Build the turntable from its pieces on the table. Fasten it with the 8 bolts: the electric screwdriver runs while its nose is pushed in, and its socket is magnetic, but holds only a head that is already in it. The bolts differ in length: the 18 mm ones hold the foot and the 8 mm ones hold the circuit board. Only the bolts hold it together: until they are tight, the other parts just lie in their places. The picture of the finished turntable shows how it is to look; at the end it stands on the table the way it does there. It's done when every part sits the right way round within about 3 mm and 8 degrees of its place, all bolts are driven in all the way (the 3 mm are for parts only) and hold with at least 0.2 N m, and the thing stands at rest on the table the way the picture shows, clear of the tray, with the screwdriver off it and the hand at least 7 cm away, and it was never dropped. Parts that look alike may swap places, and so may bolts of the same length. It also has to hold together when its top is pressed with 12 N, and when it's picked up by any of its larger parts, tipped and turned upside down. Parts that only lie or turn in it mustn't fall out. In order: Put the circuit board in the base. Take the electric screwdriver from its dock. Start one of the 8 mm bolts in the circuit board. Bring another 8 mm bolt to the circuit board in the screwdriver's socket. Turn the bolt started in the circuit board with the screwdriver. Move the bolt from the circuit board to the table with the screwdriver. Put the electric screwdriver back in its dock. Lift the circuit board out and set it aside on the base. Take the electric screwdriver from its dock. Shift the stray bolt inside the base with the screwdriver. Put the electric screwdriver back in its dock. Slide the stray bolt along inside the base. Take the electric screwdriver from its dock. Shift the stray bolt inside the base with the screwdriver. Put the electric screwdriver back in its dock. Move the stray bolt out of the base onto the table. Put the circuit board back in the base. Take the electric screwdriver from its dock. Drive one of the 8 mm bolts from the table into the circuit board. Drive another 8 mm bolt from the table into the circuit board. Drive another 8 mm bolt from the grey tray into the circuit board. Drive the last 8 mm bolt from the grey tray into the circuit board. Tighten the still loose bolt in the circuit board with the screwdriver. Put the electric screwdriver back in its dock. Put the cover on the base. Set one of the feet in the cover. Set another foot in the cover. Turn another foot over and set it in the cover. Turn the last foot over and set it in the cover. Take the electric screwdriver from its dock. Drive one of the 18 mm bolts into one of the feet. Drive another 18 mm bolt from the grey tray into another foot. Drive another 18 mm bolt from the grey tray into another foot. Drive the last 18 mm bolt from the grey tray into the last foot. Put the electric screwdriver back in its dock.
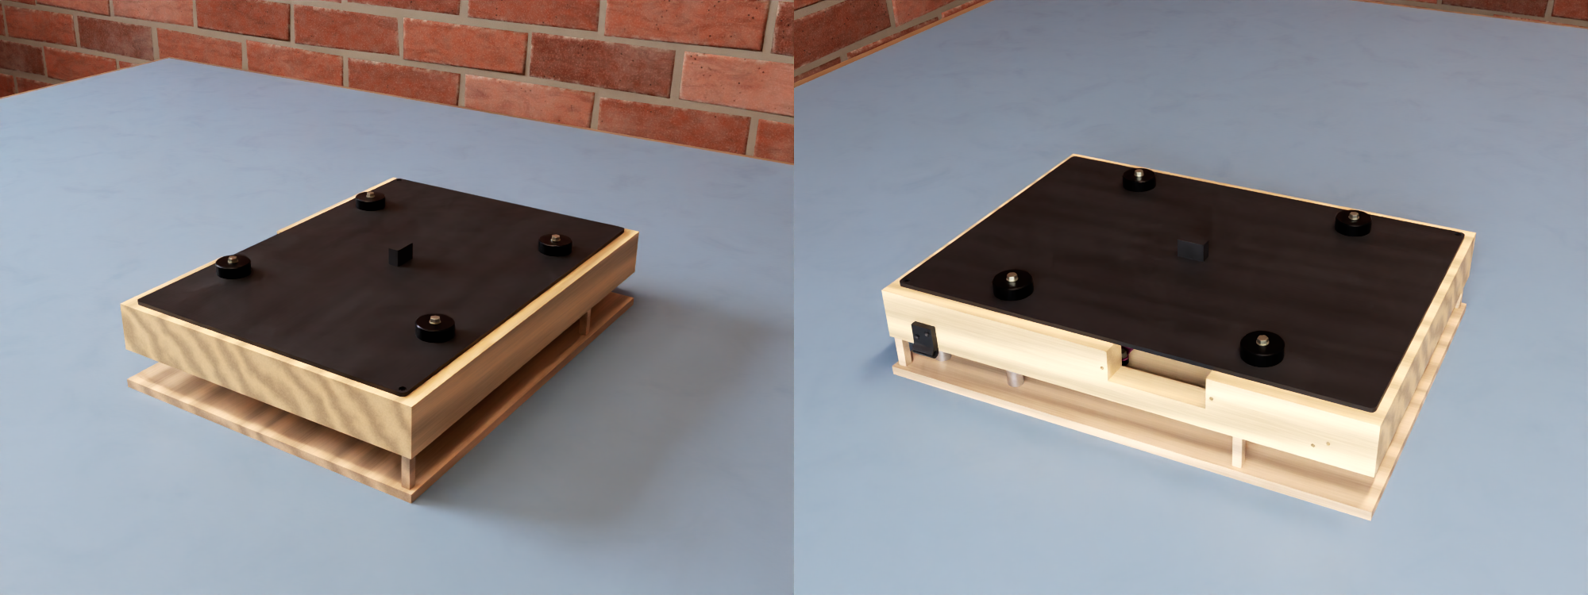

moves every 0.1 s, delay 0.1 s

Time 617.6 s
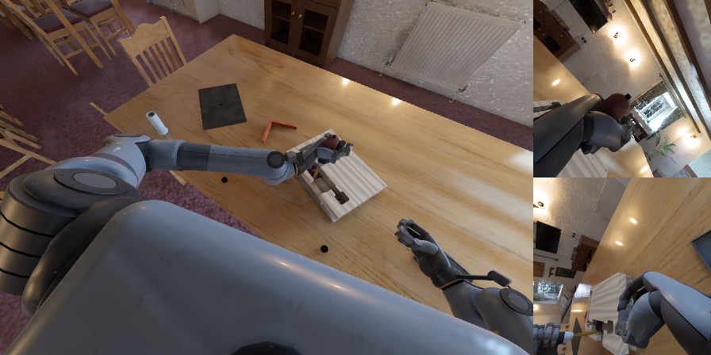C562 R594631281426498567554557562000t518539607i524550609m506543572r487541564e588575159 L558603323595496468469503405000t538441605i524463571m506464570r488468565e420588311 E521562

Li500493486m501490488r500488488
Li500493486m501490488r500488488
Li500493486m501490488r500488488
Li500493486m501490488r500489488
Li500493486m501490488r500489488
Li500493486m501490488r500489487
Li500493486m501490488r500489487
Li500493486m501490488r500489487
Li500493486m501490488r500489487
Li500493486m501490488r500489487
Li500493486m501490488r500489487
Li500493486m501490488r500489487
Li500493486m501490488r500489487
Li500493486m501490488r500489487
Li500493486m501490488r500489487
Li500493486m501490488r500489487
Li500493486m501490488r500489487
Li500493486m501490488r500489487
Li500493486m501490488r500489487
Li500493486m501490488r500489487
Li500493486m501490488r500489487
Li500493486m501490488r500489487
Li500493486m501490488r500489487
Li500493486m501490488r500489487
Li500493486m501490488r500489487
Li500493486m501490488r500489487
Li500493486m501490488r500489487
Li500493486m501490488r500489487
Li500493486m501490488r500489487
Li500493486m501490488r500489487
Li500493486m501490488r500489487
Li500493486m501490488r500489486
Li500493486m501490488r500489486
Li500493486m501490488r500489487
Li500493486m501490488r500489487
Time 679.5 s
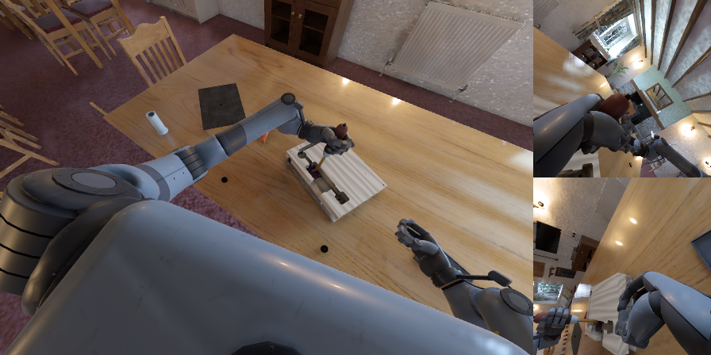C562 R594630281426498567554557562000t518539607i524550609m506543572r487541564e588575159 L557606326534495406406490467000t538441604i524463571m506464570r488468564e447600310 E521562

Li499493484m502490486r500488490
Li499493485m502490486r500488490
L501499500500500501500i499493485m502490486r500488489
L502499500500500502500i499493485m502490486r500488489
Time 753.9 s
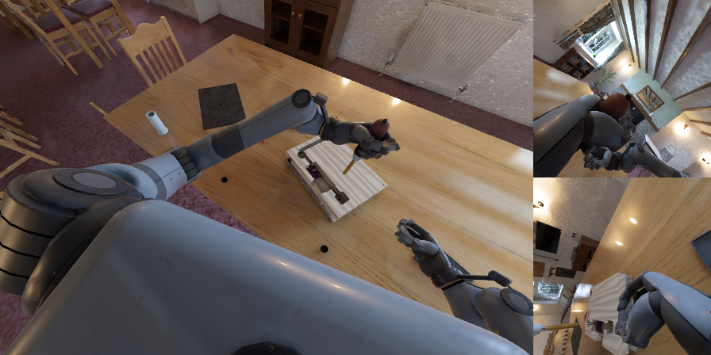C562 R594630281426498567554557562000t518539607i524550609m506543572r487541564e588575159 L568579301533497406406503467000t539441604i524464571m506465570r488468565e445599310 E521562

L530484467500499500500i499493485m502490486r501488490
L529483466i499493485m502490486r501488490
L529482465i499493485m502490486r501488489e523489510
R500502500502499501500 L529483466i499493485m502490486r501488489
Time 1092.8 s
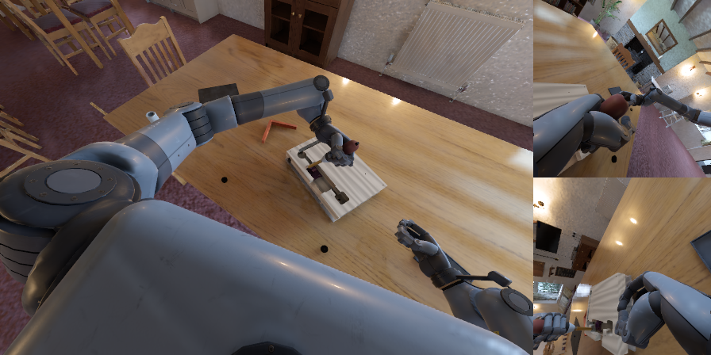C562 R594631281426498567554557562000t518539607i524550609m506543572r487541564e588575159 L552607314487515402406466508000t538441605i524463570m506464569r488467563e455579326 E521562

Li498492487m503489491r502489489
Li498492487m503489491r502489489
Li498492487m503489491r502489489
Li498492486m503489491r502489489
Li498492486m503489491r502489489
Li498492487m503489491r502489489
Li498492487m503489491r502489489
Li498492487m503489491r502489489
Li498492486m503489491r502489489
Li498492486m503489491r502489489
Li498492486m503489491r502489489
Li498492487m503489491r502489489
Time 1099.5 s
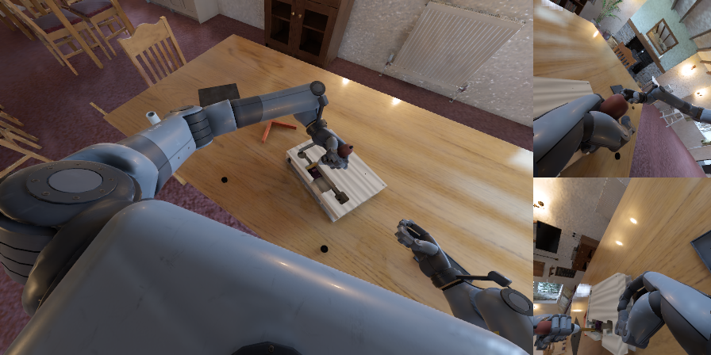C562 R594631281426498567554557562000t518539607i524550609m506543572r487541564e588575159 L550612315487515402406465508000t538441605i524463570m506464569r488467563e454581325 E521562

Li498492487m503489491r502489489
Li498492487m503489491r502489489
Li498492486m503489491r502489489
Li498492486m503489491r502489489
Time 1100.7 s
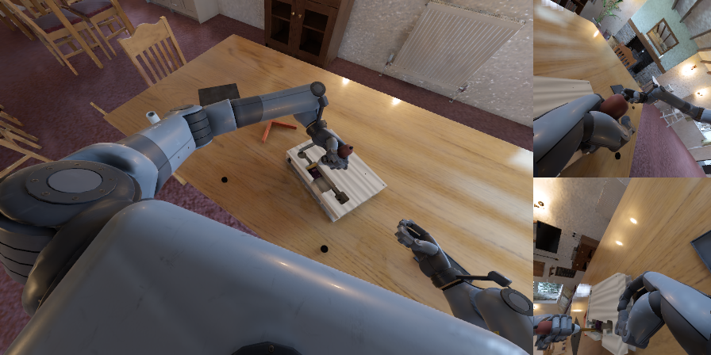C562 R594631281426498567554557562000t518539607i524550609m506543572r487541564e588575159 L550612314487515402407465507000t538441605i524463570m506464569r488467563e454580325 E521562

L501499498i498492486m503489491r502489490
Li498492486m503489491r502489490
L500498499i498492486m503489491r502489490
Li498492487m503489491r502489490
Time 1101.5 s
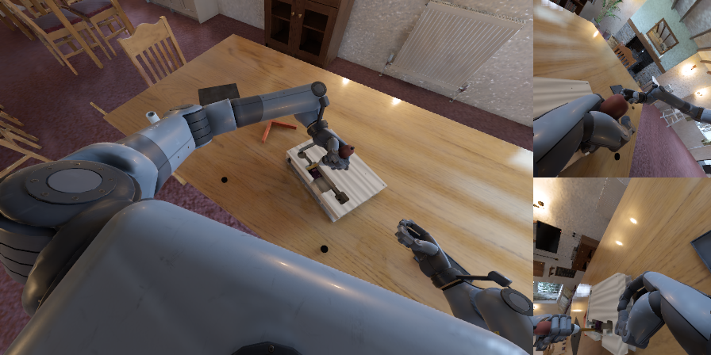C562 R594631281426498567554557562000t518539607i524550609m506543572r487541564e588575159 L550611314487515402406465508000t538441605i524463570m506464569r487467563e454580325 E521562

Li498492487m503489491r502489490
Li498492487m503489491r502489490
Li498492487m503489491r502489490
Li498492486m503489491r502489490
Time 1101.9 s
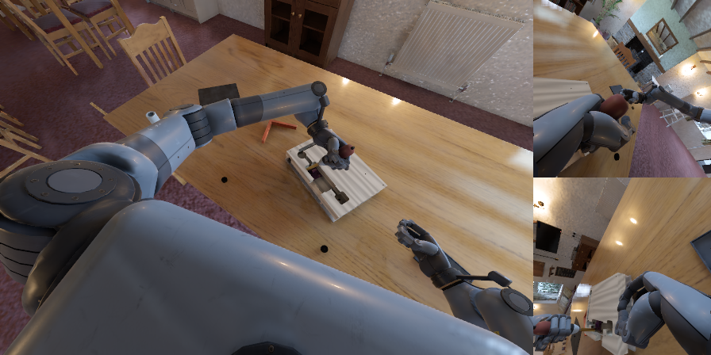C562 R594631281426498567554557562000t518539607i524550609m506543572r487541564e588575159 L550611314486515402406466508000t538441605i524463570m506464569r487467563e454580325 E521562

Li498492486m503489491r502489490
Li498492486m503489491r502489490
Li498492487m503489491r502489490
Li498492487m503489491r502489490
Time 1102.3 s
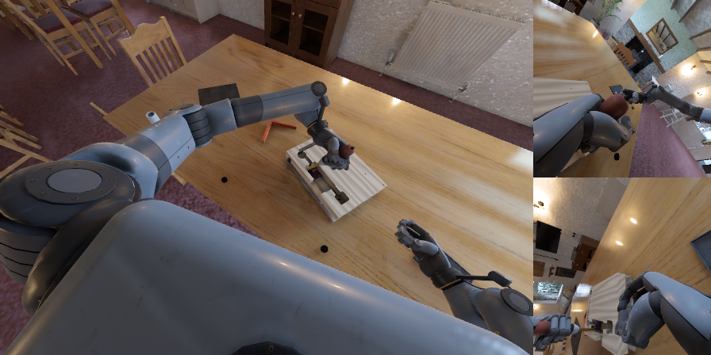C562 R594631281426498567554557562000t518539607i524550609m506543572r487541564e588575159 L550611314486515402406466508000t538441605i524463570m506464569r487467563e454580325 E521562

Li498492487m503489491r502489490
Li498492486m503489491r502489490
Li498492486m503489491r502489490
Li498492486m503489491r502489490
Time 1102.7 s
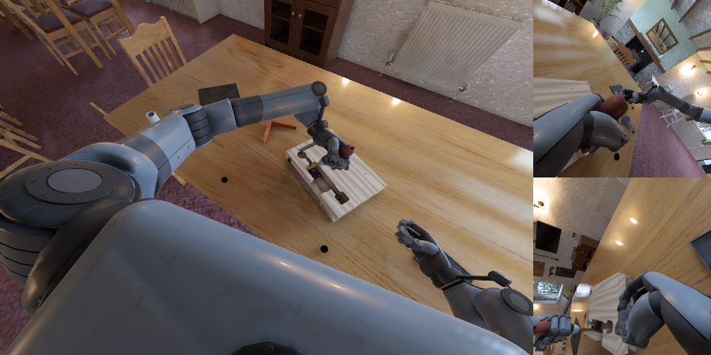C562 R594631281426498567554557562000t518539607i524550609m506543572r487541564e588575159 L550611314486515402406466508000t538441605i524463570m506464569r487467563e454580325 E521562

Li498492487m503489491r502489490
Li498492487m503489491r502489490
Li498492487m503489491r502489490
Li498492486m503489491r502489490
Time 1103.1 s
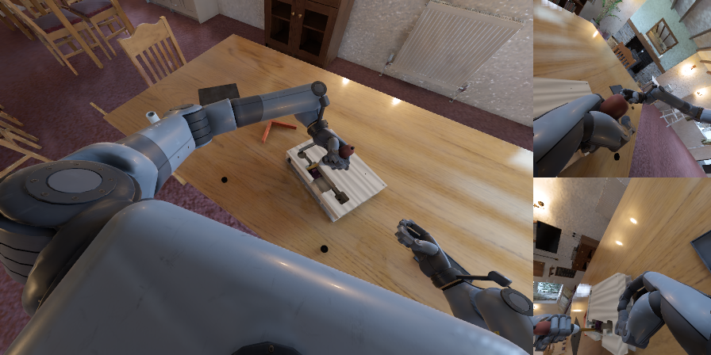C562 R594631281426498567554557562000t518539607i524550609m506543572r487541564e588575159 L550611314486515402406466508000t538441605i524463570m506464569r487467563e454580325 E521562

Li498492486m503489491r502489490
Li498492486m503489491r502489490
Li498492487m503489491r502489490
Li498492487m503489491r502489490
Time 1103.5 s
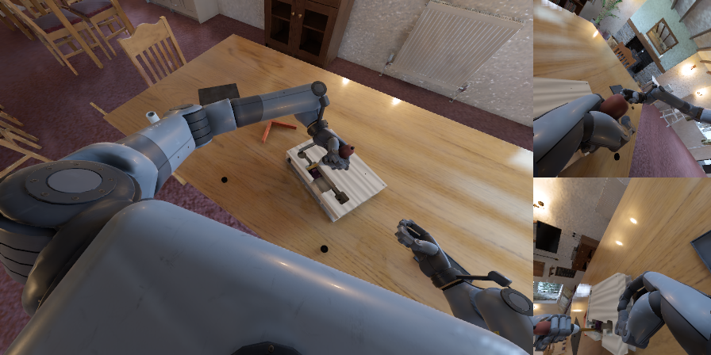C562 R594631281426498567554557562000t518539607i524550609m506543572r487541564e588575159 L550611314486515402406466508000t538441605i524463570m506464569r487467563e454580325 E521562

Li498492486m503489491r502489490
Li498492486m503489491r502489490
Li498492486m503489491r502489490
Li498492487m503489491r502489490
Li498492487m503489491r502489490
Li498492487m503489491r502489490
Li498492486m503489491r502489490
Li498492486m503489491r502489490
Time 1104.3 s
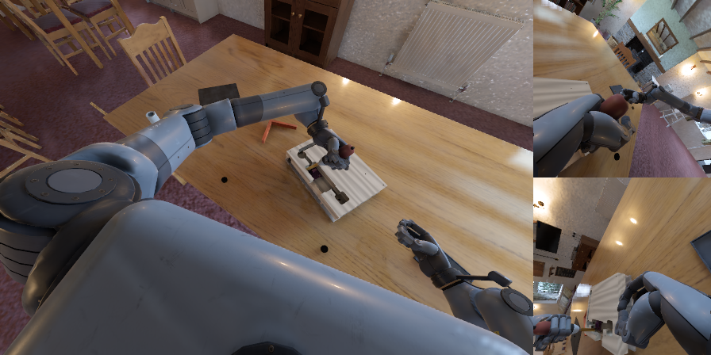C562 R594631281426498567554557562000t518539607i524550609m506543572r487541564e588575159 L550611314486515402406466508000t538441605i524463570m506464569r487467563e454580325 E521562

Li498492486m503489491r502489490
Li498492487m503489491r502489490
Li498492487m503489491r502489490
Li498492487m503489491r502489490
Li498492486m503489491r502489490
Li498492486m503489491r502489490
Li498492486m503489491r502489490
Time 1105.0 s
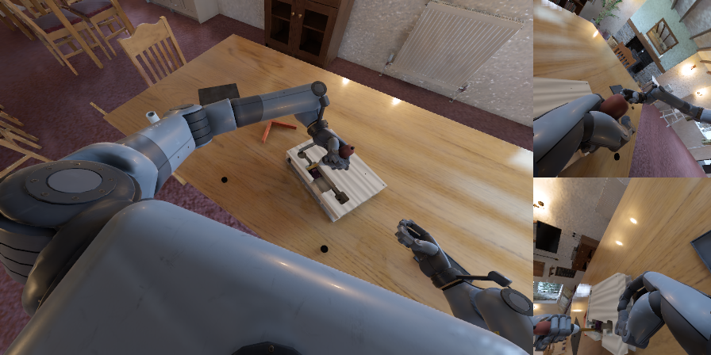C562 R594631281426498567554557562000t518539607i524550609m506543572r487541564e588575159 L550611314486515402406466508000t538441605i524463570m506464569r487467563e454580325 E521562

Li498492487m503489491r502489490
Li498492487m503489491r502489490
Li498492486m503489491r502489490
Li498492486m503489491r502489490
Li498492486m503489491r502489490
Li498492487m503489491r502489490
Li498492487m503489491r502489490
Li498492486m503489491r502489490
Li498492486m503489491r502489490
Li498492486m503489491r502489490
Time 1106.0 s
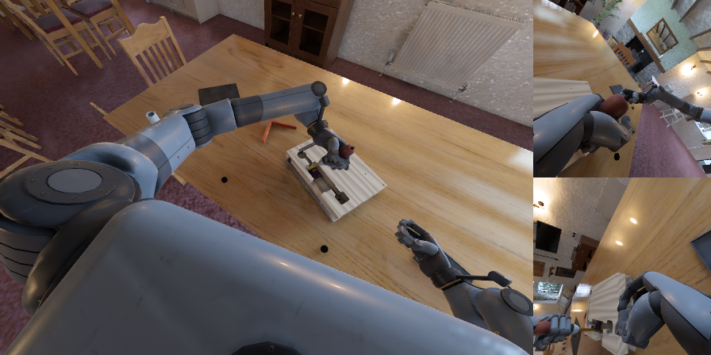C562 R594631281426498567554557562000t518539607i524550609m506543572r487541564e588575159 L550611314486515402406466508000t538441605i524463570m506464569r487467563e454580325 E521562

Li498492487m503489491r502489490
Li498492487m503489491r502489490
Li498492487m503489491r502489490
Li498492486m503489491r502489490
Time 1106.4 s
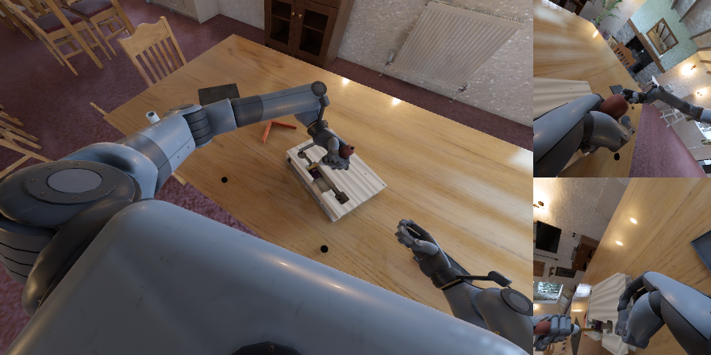C562 R594631281426498567554557562000t518539607i524550609m506543572r487541564e588575159 L550611314486515402406466508000t538441605i524463570m506464569r487467563e454580325 E521562

Li498492486m503489491r502489490
Li498492486m503489491r502489490
Li498492487m503489491r502489490
Li498492487m503489491r502489490
Li498492487m503489491r502489490
Li498492486m503489491r502489490
Li498492486m503489491r502489490
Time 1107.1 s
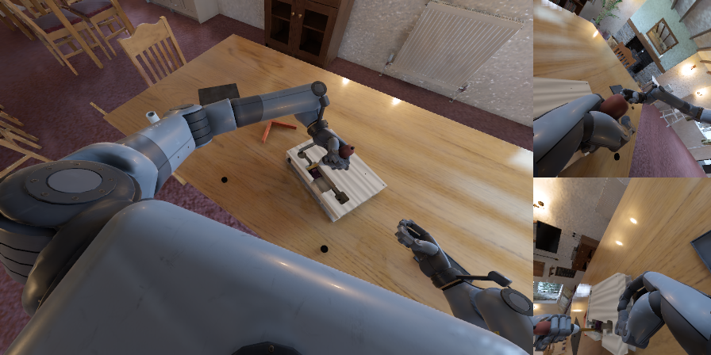C562 R594631281426498567554557562000t518539607i524550609m506543572r487541564e588575159 L550611314486515402406466508000t538441605i524463570m506464569r487467563e454580325 E521562

Li498492486m503489491r502489490
Li498492487m503489491r502489490
Li498492487m503489491r502489490
Li498492486m503489491r502489490
Li498492486m503489491r502489490
Li498492486m503489491r502489490
Li498492487m503489491r502489490
Li498492487m503489491r502489490
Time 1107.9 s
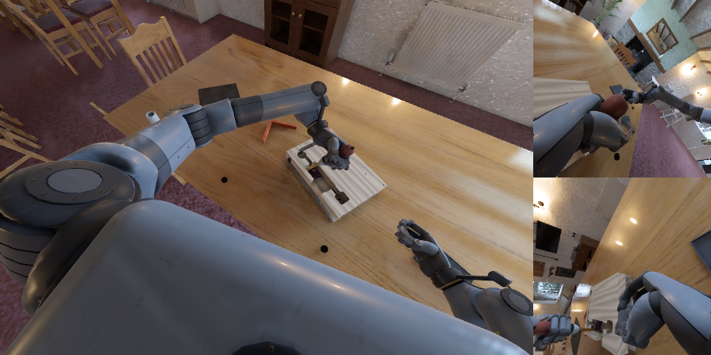C562 R594631281426498567554557562000t518539607i524550609m506543572r487541564e588575159 L550611314486515402406466508000t538441605i524463570m506464569r487467563e454580325 E521562

Li498492486m503489491r502489490
Li498492486m503489491r502489490
Li498492486m503489491r502489490
Li498492487m503489491r502489490
Li498492487m503489491r502489490
Li498492487m503489491r502489490
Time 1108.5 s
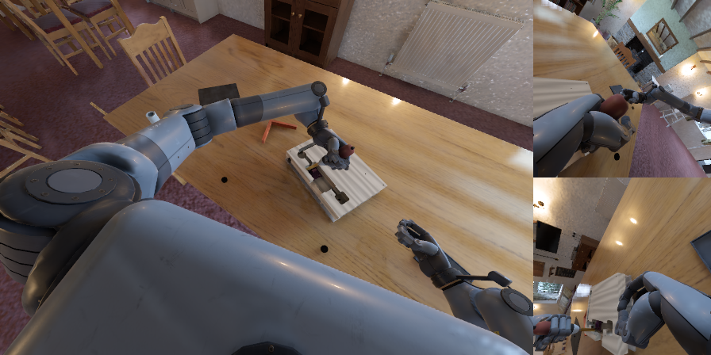C562 R594631281426498567554557562000t518539607i524550609m506543572r487541564e588575159 L550611314486515402406466508000t538441605i524463570m506464569r487467563e454580325 E521562

Li498492486m503489491r502489490
Li498492486m503489491r502489490
Li498492486m503489491r502489490
Li498492487m503489491r502489490
Li498492487m503489491r502489490
Li498492486m503489491r502489490
Li498492486m503489491r502489490
Li498492486m503489491r502489490
Li498492487m503489491r502489490
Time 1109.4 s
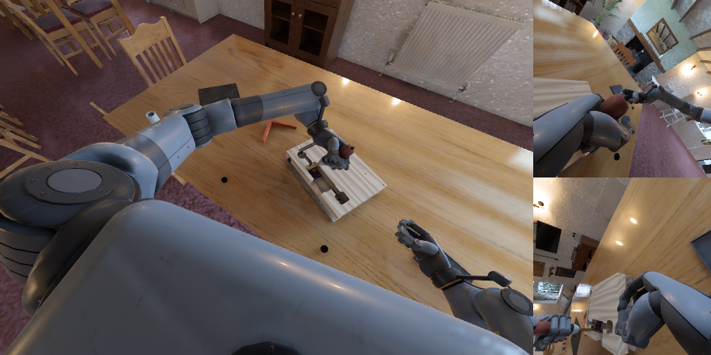C562 R594631281426498567554557562000t518539607i524550609m506543572r487541564e588575159 L550611314486515402406466508000t538441605i524463570m506464569r487467563e454580325 E521562

Li498492487m503489491r502489490
Li498492486m503489491r502489490
Li498492486m503489491r502489490
Li498492486m503489491r502489490
Li498492487m503489491r502489490
Li498492487m503489491r502489490
Li498492487m503489491r502489490
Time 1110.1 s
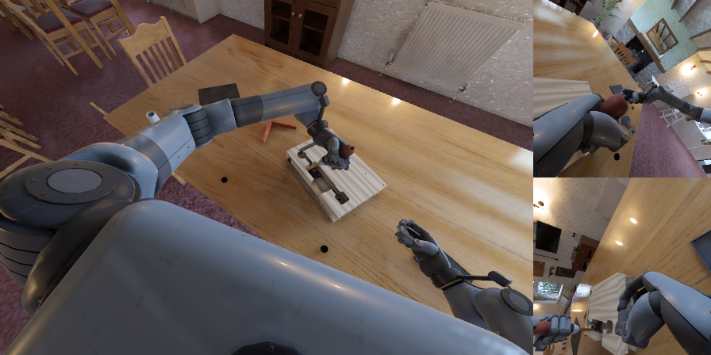C562 R594631281426498567554557562000t518539607i524550609m506543572r487541564e588575159 L550611314486515402406466508000t538441605i524463570m506464569r487467563e454580325 E521562

Li498492486m503489491r502489490
Li498492486m503489490r502489490
Li498492486m503489490r502489490
Li498492487m503489491r502489490
Li498492487m503489491r502489490
Li498492487m503489491r502489490
Li498492486m503489491r502489490
Li498492486m503489491r502489490
Li498492486m503489491r502489490
Li498492487m503489491r502489490
Li498492487m503489491r502489490
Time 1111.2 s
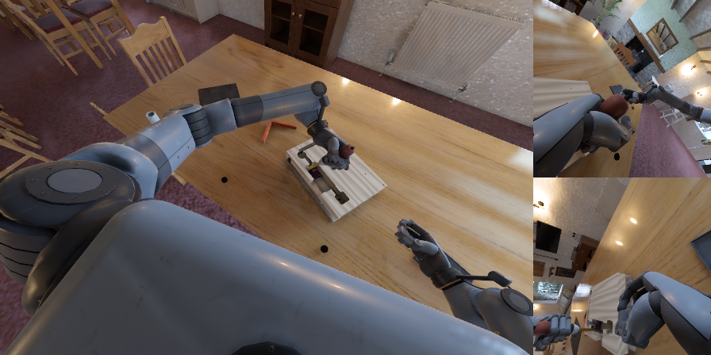C562 R594631281426498567554557562000t518539607i524550609m506543572r487541564e588575159 L550611314486515402406466508000t538441605i524463570m506464569r487467563e454580325 E521562

L499498500i498492486m503489491r502489490
L499497500i498492486m503489491r502489490
L500496500i498492486m503489491r502489490
L501495500i498492487m503489491r502489490
L503493500i498492487m503489491r502489490
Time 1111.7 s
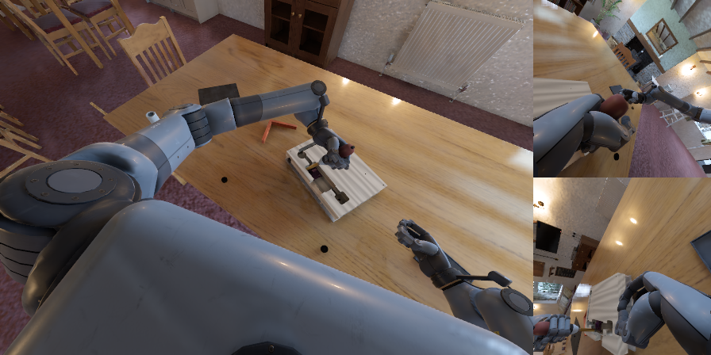C562 R594631281426498567554557562000t518539607i524550609m506543572r487541564e588575159 L550610314486515402406466508000t538441605i524463570m506464569r487467563e454580326 E521562

L504492499i498492487m503489491r502489490
L505492497i498492486m503489491r502489490
L505492496i498492486m503489491r502489490
Li498492486m503489491r502489490
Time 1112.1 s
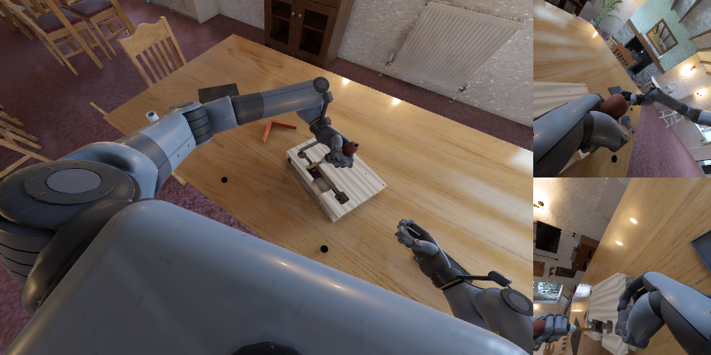C562 R594631281426498567554557562000t518539607i524550609m506543572r487541564e588575159 L552607313487515402406466508000t538441605i524463570m506464569r487467563e455579326 E521562

Li498492487m503489490r502489490
L500499500i498492487m503489490r502489490
Li498492487m503489491r502489490
Li498492486m503489491r502489490
Li498492486m503489491r502489490
Li498492486m503489491r502489490
Li498492487m503489491r502489490
Li498492487m503489491r502489490
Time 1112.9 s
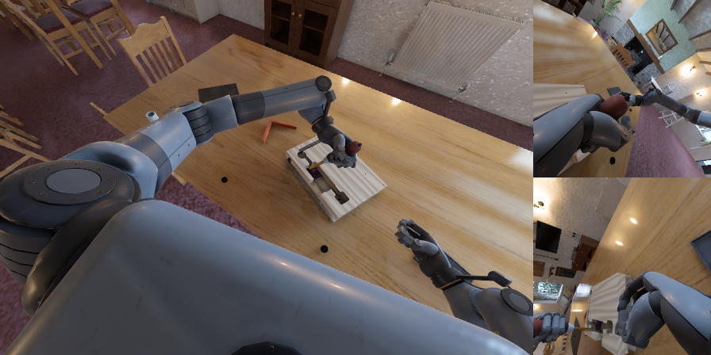C562 R594631281426498567554557562000t518539607i524550609m506543572r487541564e588575159 L553606313487515402406466508000t538441605i524463570m506464569r487467563e455579326 E521562

Li498492487m503489491r502489490
Li498492486m503489491r502489490
Li498492486m503489491r502489490
Li498492486m503489491r502489490
Li498492487m503489491r502489490
Li498492487m503489490r502489490
Li498492487m503489490r502489490
Li498492486m503489491r502489490
Li498492486m503489491r502489490
Li498492487m503489491r502489490
Li498492487m503489491r502489490
Li498492487m503489491r502489490
Li498492486m503489491r502489490
Li498492486m503489491r502489490
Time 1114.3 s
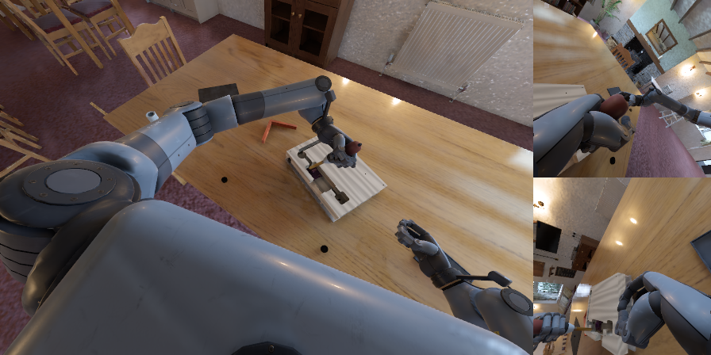C562 R594631281426498567554557562000t518539607i524550609m506543572r487541564e588575159 L553606313487515402406466508000t538441605i524463570m506464569r487467563e455579326 E521562

Li498492486m503489491r502489490
Li498492487m503489491r502489490
Li498492487m503489491r502489490
Li498492487m503489490r502489490
Li498492486m503489490r502489490
Li498492486m503489491r502489490
Li498492487m503489491r502489490
Li498492487m503489491r502489490
Li498492487m503489491r502489490
Li498492486m503489491r502489490
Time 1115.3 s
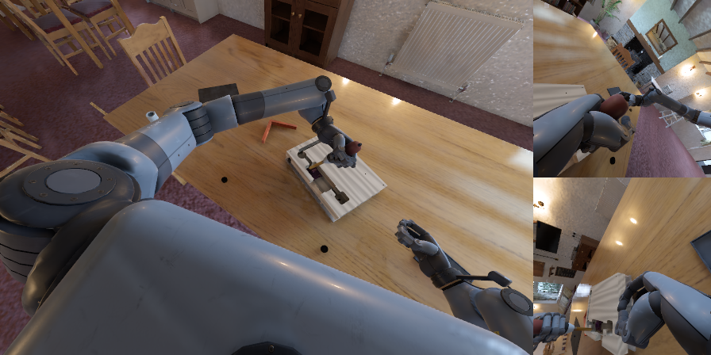C562 R594631281426498567554557562000t518539607i524550609m506543572r487541564e588575159 L553606313487515402406466508000t538441605i524463570m506464569r487467563e455579326 E521562

Li498492486m503489491r502489490
Li498492486m503489491r502489490
Li498492487m503489491r502489490
Li498492487m503489491r502489490
Li498492487m503489490r502489490
Li498492486m503489490r502489490
Li498492486m503489491r502489490
Li498492487m503489491r502489490
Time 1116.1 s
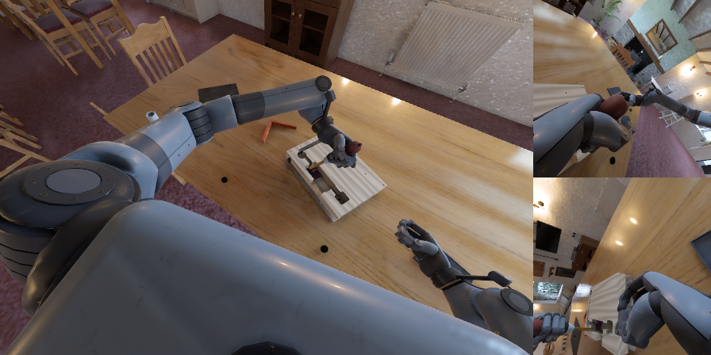C562 R594631281426498567554557562000t518539607i524550609m506543572r487541564e588575159 L553606313487515402406466508000t538441605i524463570m506464569r487467563e455579326 E521562

Li498492487m503489491r502489490
Li498492487m503489491r502489490
Li498492486m503489491r502489490
Li498492486m503489491r502489490
Li498492486m503489491r502489490
Li498492487m503489491r502489490
Li498492487m503489491r502489490
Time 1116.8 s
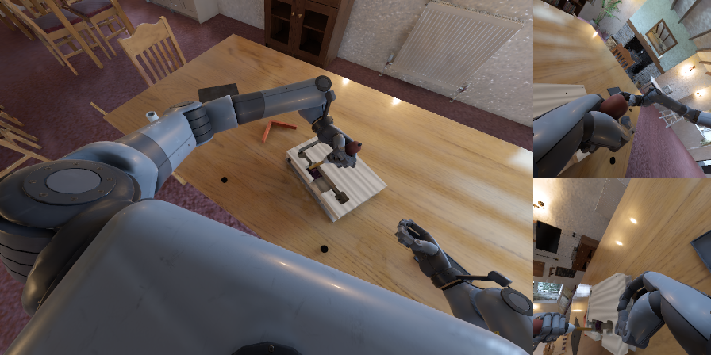C562 R594631281426498567554557562000t518539607i524550609m506543572r487541564e588575159 L553606313487515402406466508000t538441605i524463570m506464569r487467563e455579326 E521562

Li498492487m503489490r502489490
Li498492486m503489490r502489490
Li498492486m503489491r502489490
Li498492487m503489491r502489490
Li498492487m503489491r502489490
Li498492487m503489491r502489490
Li498492486m503489491r502489490
Li498492486m503489491r502489490
Li498492486m503489491r502489490
Li498492487m503489491r502489490
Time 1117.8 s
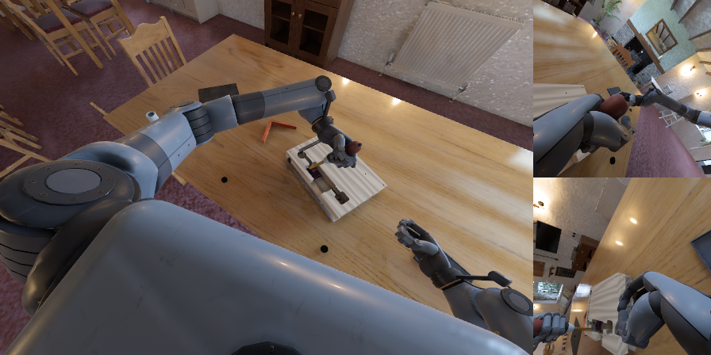C562 R594631281426498567554557562000t518539607i524550609m506543572r487541564e588575159 L553606313487515402406466508000t538441605i524463570m506464569r487467563e455579326 E521562

Li498492487m503489491r502489490
Li498492487m503489490r502489490
Li498492486m503489490r502489490
Li498492486m503489491r502489490
Li498492487m503489491r502489490
Li498492487m503489491r502489490
Li498492487m503489491r502489490
Li498492486m503489491r502489490
Li498492486m503489491r502489490
Li498492486m503489491r502489490
Li498492487m503489491r502489490
Li498492487m503489491r502489490
Li498492486m503489490r502489490
Li498492486m503489490r502489490
Li498492486m503489491r502489490
Li498492487m503489491r502489490
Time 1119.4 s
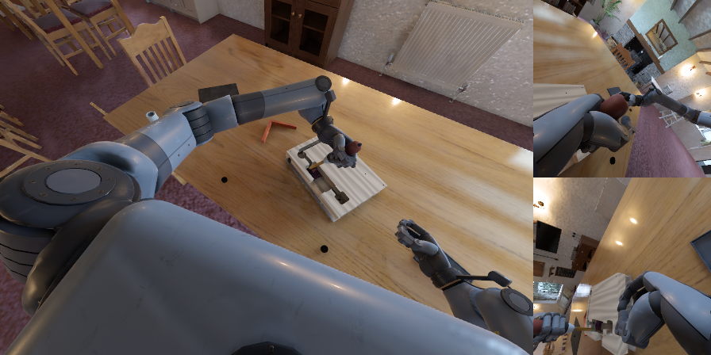C562 R594631281426498567554557562000t518539607i524550609m506543572r487541564e588575159 L553606313487515402406466508000t538441605i524463570m506464569r487467563e455579326 E521562

Li498492487m503489491r502489490
Li498492487m503489491r502489490
Li498492486m503489491r502489490
Li498492486m503489491r502489490
Li498492486m503489491r502489490
Li498492487m503489491r502489490
